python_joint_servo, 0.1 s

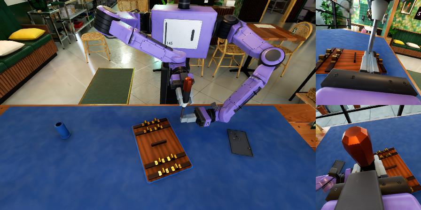R joints 106 20 62 121 3 83 -94, 516 29 231, 84 23 -49, 26 -97 0, 35. L joints 74 42 57 89 63 -53 33, 499 34 105, 26 -97 -1, -97 -26 0, 1. Torso joints 761. Base. Camera 989 -58 634, -74 -5 -68, -9 100 2
right.servo_j([1.856, 0.348, 1.087, 2.106, 0.045, 1.452, -1.638])
right.gripper.move(0.035)
left.servo_j([1.299, 0.733, 0.996, 1.559, 1.092, -0.919, 0.574])
left.gripper.move(0.001)
torso.move(0.761)
base.move(0.000, 0.000, 0.000)

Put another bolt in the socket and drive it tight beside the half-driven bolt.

right.servo_j([1.856, 0.347, 1.086, 2.107, 0.049, 1.453, -1.641])
right.gripper.move(0.026)
left.servo_j([1.291, 0.731, 1.001, 1.553, 1.097, -0.934, 0.579])
left.gripper.move(0.010)
